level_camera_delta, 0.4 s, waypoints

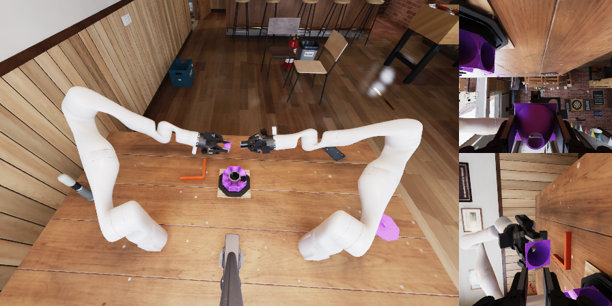R 82 657 569, -98 18 5, 18 98 -1, 18. L -22 671 574, 96 27 -5, 6 -1 100, 45. Camera 819, 0 79 62, 100 0 0

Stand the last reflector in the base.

R500500500500500500500 L531508498499499499495
